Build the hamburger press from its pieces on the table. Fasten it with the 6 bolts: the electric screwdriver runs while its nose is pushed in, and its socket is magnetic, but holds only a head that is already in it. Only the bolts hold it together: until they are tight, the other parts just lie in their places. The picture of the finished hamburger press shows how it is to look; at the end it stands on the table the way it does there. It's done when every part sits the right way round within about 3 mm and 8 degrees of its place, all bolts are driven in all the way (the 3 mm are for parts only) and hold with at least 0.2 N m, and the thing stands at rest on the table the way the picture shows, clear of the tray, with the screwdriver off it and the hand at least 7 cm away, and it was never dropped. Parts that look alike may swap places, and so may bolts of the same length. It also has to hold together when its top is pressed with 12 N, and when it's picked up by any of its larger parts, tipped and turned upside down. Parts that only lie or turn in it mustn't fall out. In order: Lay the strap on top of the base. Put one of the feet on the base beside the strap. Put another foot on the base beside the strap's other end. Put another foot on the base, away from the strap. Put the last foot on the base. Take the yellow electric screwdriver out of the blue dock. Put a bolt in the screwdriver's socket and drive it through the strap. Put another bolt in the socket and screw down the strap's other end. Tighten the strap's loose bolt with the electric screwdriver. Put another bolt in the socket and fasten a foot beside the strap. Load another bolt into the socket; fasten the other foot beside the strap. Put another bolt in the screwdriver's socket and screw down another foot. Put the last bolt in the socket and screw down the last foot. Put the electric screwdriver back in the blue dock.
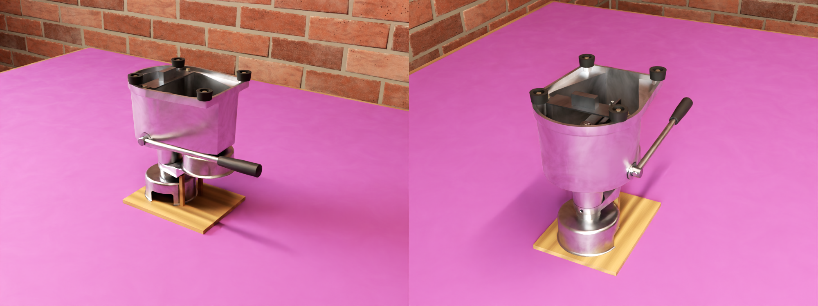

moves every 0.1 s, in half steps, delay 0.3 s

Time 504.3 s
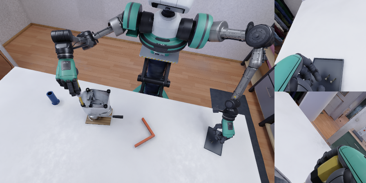C553 R442632351500599483523484404026t514524624i523565625m506564625r490544556l478542551e432637449 L625704329480598501484496599002t517465606i518441608m506457574r490460566l479461560e642586397

hold
hold
hold
hold
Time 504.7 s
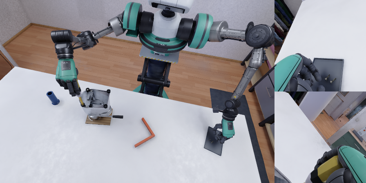C553 R441632351500599483523484404026t514524624i524565625m506564625r490544556l478542551e432637449 L625704329480598501484496599002t517465606i518441608m506457574r490460566l479461560e642586397

hold
R500510500
hold
hold
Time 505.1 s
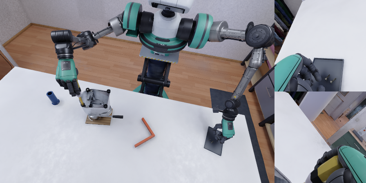C553 R441632351500599483523484404026t514524624i524565625m506564625r490544556l478542551e432637449 L625704329480598501484496599002t517465606i518441608m506457574r490460566l479461560e642586397

Rt505528491
hold
R498510499
Rt504528491
